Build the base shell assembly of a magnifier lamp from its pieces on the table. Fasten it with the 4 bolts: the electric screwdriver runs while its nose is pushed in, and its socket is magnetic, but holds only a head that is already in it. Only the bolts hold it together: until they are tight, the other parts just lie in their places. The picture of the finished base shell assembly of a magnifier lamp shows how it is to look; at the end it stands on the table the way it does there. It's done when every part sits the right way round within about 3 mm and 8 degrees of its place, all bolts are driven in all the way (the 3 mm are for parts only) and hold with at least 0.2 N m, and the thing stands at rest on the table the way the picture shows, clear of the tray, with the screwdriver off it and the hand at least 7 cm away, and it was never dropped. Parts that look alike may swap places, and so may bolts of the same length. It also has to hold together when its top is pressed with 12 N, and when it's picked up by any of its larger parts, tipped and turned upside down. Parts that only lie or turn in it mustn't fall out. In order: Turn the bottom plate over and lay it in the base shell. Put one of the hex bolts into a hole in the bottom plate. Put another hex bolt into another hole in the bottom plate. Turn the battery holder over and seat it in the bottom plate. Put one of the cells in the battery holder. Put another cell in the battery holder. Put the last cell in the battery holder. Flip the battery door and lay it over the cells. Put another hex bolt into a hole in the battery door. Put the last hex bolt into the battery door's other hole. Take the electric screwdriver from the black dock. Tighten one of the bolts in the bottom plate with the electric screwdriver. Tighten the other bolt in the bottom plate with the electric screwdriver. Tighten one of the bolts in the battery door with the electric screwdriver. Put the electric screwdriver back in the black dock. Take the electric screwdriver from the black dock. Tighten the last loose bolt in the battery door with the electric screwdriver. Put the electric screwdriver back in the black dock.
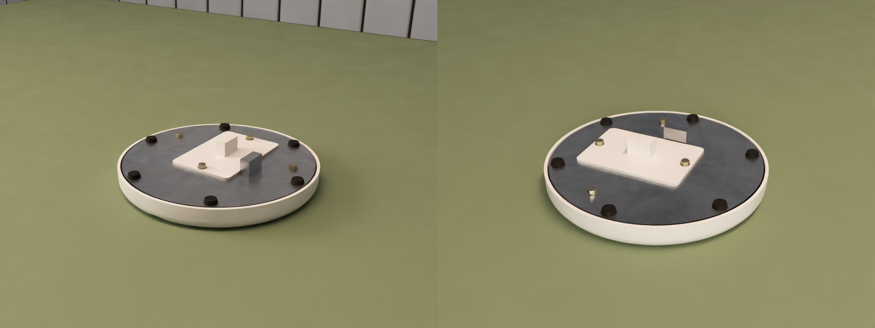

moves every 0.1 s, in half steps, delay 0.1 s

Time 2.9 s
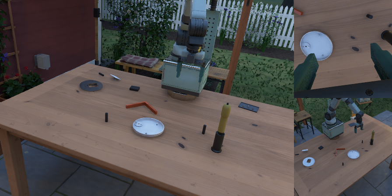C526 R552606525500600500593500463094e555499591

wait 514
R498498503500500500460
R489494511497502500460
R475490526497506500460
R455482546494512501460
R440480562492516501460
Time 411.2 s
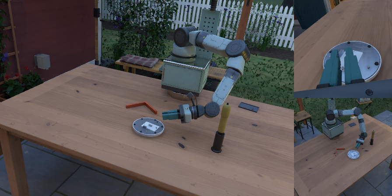C526 R528652518403524501500497600012e616576562

R595470550514496473500
R595484553514496473500
R598492556512496471500
R600498554512494471500e507428546
R602502554511494473500
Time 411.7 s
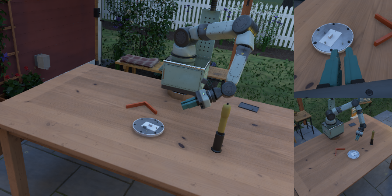C526 R553644531412548501494487599012e621549573

R602506554511494473500
R607508555511492473500
R608510553511492473500
R608510553511492473500
R606506556511492473500
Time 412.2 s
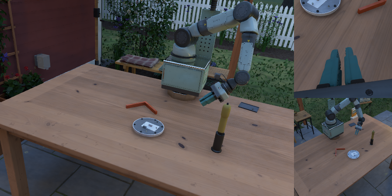C526 R583646547428569500481480596012e621532585

R606504559509490472500
R603506557509490472500e498470532
R602508554508490473500
R602506554508490473500
R601502553506490472500
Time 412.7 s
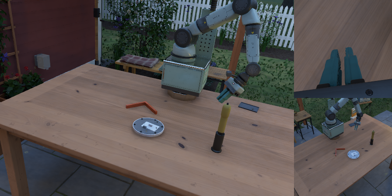C526 R610648562447585500467479592012e621525594

R601500553506488472500
R605500553506488472500
R608504553505488471500
R607506552504488472500
R604504555504486472500
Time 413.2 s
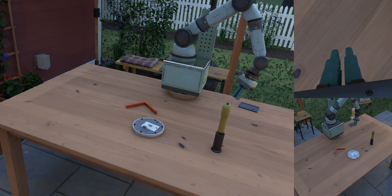C526 R635648574467594500454484587012e621522598

R606506556504486472500
R606512556504488472500
R604522555502488474500e529520522
R590534547501488476500
R566542536500490480500
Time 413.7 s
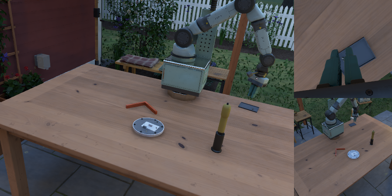C526 R665652590493600500440495580012e627526604

R535542520
R514532505499498494500
R503516500
hold
hold
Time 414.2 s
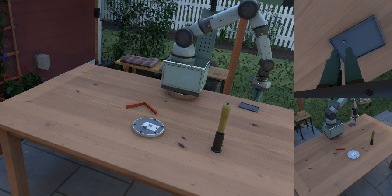C526 R672659594500600500437500578012e631531604

hold
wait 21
R498504499
R496516499498500503500
R491532495495500506500
R487546490494500508500
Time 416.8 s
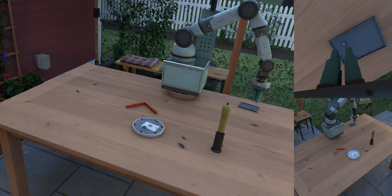C526 R672662594499600499437500578012e633533605

R487552487495502506500
R490546493496500505500
R497532498
R500516500
R500506500
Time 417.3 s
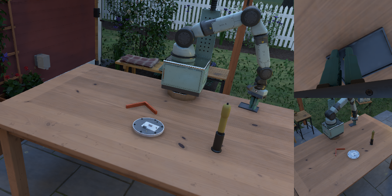C526 R669672592494600496437500578012e638541605

hold
hold
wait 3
R500498503
hold
R499502504
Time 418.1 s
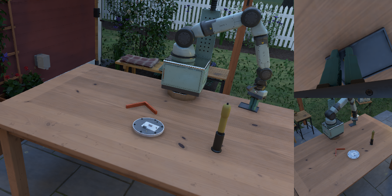C526 R669673592494600495437500578012e638541606

R498508503
R499510502
R500508500
R500500500
hold
hold
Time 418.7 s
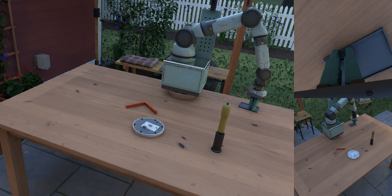C526 R669674592494600495437500578012e638541606

hold
hold
hold
hold
hold
R502500501500500500488
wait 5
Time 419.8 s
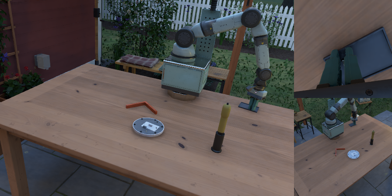C526 R669674593494600495437500578009e638542606

hold
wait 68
R500494500
R498480499
R496466492500506497500
R490454474496516495500
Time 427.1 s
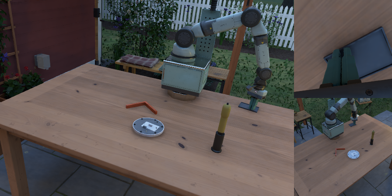C526 R669671592495600495437500578006e636538606

R479454449495532491500
R469464423493548482500
R460474404493560477500
R455478395492566474500
R453480398495566474500
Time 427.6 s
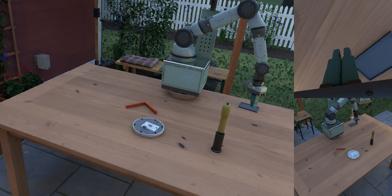C526 R662661575506599490472511595006e627529598

R447480398498570470500
R441482406500570470500
R433486413502568468500
R427490421506566466500
R419490425508566463500
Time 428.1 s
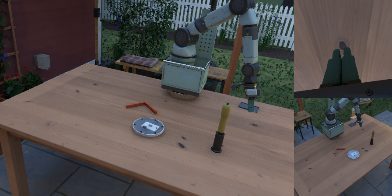C526 R646657550524595480537510592006e607525578

R414488428511566463500
R411490439514564463500
R408492449515560461500
R401494451516560459500
R400496453519558459500
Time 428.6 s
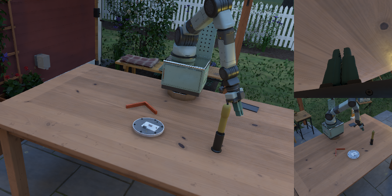C526 R623654534541587471581480556006e564529558

R397500453522556459500
R397500453522554459500
R398498459523552457500
R397496463526550457500
R396496465529548456500
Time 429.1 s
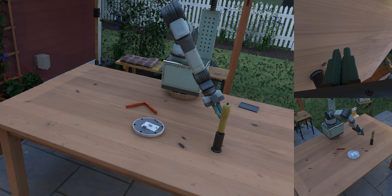C526 R596654522555575464581442505006e513547563

R396498465530546455500
R393498465531546453500
R393500468532544452500
R394500474535542451500
R393500481539540449500
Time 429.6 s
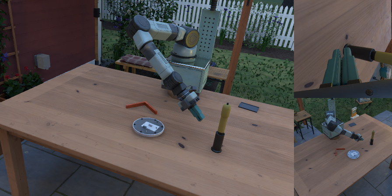C526 R569653514568560458543421457006e482570587

R391502487540538448500
R395504495540534448500
R391504507540532448500
R389504516543530447500
R392504523545528449500
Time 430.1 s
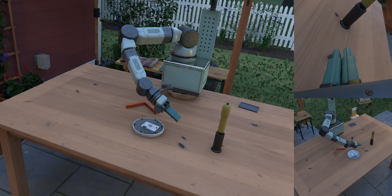C526 R540654513578542453488437423006e473582604

R392506528546524447500
R394508532543522447500
R402514533541518451500
R418526528537512458500
R437536522530508468500
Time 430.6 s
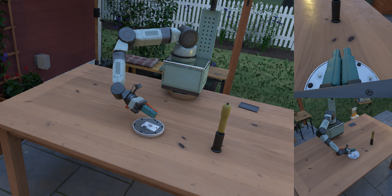C526 R513656521583524450452485413006e472588609

R467540513516504482500
R486534505506502492500
R498518499
R500506500
hold
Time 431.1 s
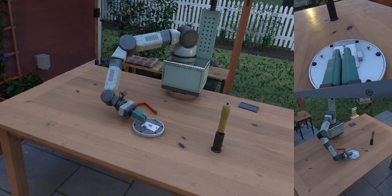C526 R506663523584519450449500414006e473595608

hold
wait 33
R501502498
R500504497
R500504497
R500504500
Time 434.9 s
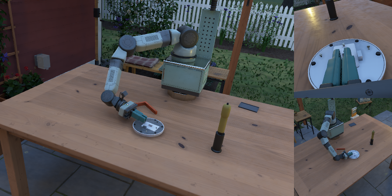C526 R506664522584519450449500414006e473596607

R500506500
R500506500
R500506500
R500506500
R500506500
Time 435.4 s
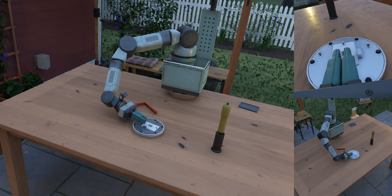C526 R506665522584519450449500414006e473596607

hold
hold
hold
hold
hold
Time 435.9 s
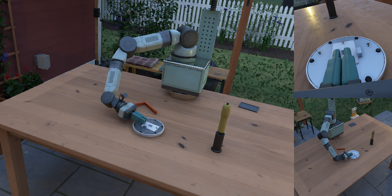C526 R506666522584519450449500414006e474597607

hold
hold
R500500500500500500515
R500500500500500500506
hold
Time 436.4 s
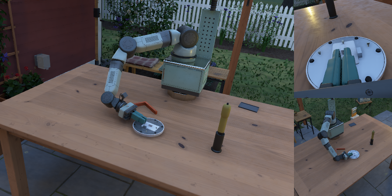C526 R506666522584519450449500414011e474597607

hold
hold
hold
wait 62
R496490502
R491478505
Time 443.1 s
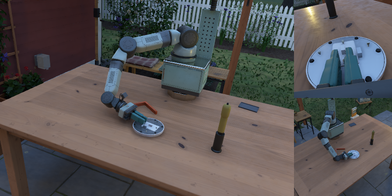C526 R506666523584519450449500414012e474597607

R488454509
R491432505499500504540
R503412500498498516540
R516404492498494526540
R521400489496490532536e505376506
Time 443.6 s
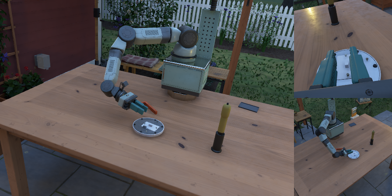C526 R506647523583527451451494413040e471577611

R523400487495488536500
R523404490495488536500
R526404490496488535500
R531406486498486536500
R536410482496482538500
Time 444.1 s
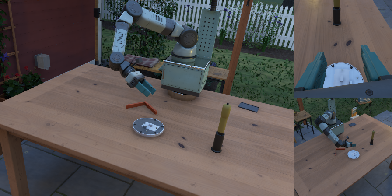C526 R513622520575552458466476409062e479543610

R549418479498480539500
R560426475498478539500e576404470
R573438471499476540500
R580452465501474538500
R586466460502474537500
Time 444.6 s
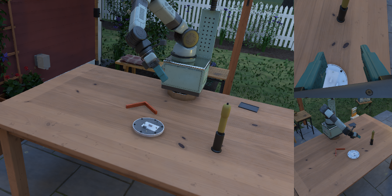C526 R527605514561573470492468406062e495523603

R589478457503474535500
R595490455504474531500e580480435
R594498456505476529500
R594502456506474528500
R594502456506474528500
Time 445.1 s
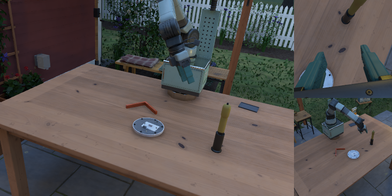C526 R553601502540591487526475407062e522514583

R593506455508474526500
R594506456508474526500e577532430
R593512458509472525500
R592518460510472523500
R582532462510476520500
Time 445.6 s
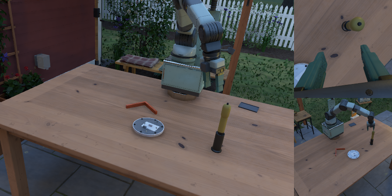C526 R575603491522598501550489414062e538520568

R568542467509480517500
R543544477506486512500
R520536490
R504522498
R502510501
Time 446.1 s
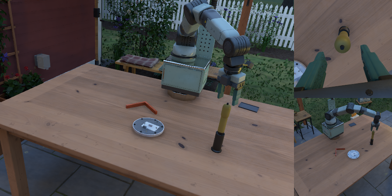C526 R588613485510599509561500421062e555535555

hold
hold
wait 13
R500502500
R502510501
R504522505
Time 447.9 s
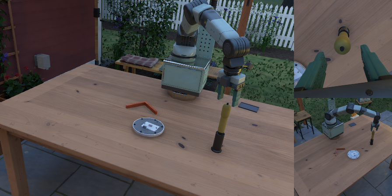C526 R588613485511599508561500421062e554534555

R505538506
R506546505
R506548505
R505544504
R505542504
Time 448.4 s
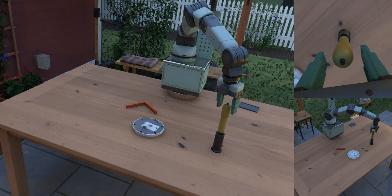C526 R589623487511599508561500421062e555537553

R505540504
R503534502
R503526502
R502514501
Re494506498
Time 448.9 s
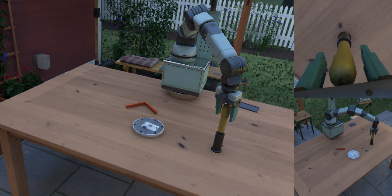C526 R590632487511599508561500421062e555541551

hold
hold
hold
R500500500500500500460
R500500500500500500460
R500500500500500500460
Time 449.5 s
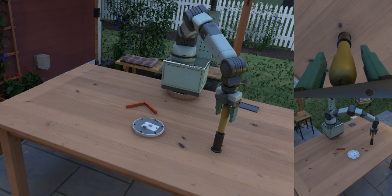C526 R590632487511599508561500421051e554541551

R500500500500500500460
R500500500500500500490
R500500500500500500490
R500500500500500500490
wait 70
R500492500
R500478500
R498456499
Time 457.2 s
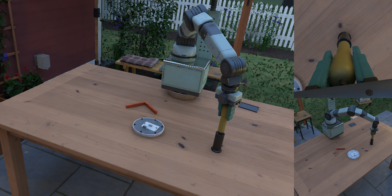C526 R590632488511599508561500421035e554541551

R500432497
R500420497
R500416500
R500418500
R499418502
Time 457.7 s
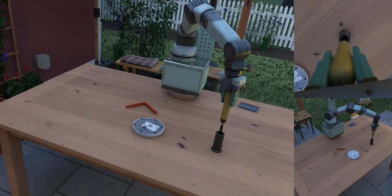C526 R590611487511599508561500421035e555532556

R488420503500502500500
R464428508500506500500
R437436512500510500500e462466529
R415456518500512500500
R397472522500516500500
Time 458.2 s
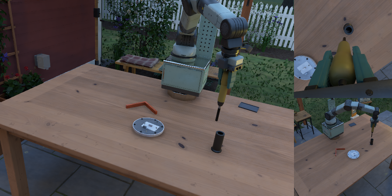C526 R578595490511599508556500417035e549524563

R390482521500518500500
R391490520502516501500
R389494520502516501500
R389498523499516502500
R389502526499516502500e447488532
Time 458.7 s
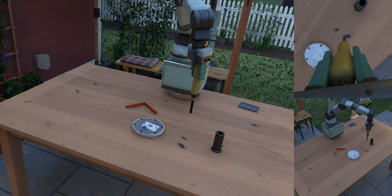C526 R549592496512599506543500410035e536517572

R388510524500518500500
R392518523500518500500
R394530522500518500500
R404544520500518500500
R411562517502518501500
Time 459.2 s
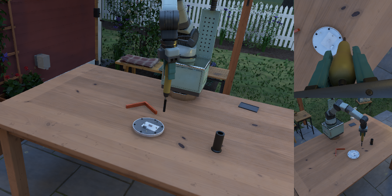C526 R521599502513599503528500404035e523518577

R425578515502518501500
R439586514500516500500
R453584512500514500500
R468570508500510500500
R482552504e478526493
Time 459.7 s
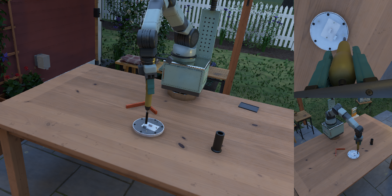C526 R507620505513599502515500401035e515526575

R494532501
R500512500
hold
hold
hold
hold
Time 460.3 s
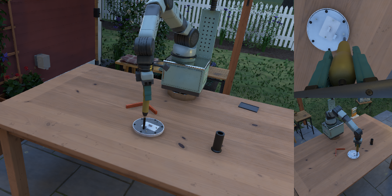C526 R506625505513599502514500401035e513528574

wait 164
R503500500
R513502500
R524506501
R533510500
R530512500
R517514501
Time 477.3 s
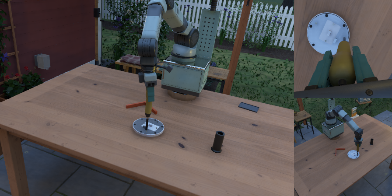C526 R511627505513599502514500401035e515528573

R500512500
R494506501
R494500501
R494498501
hold
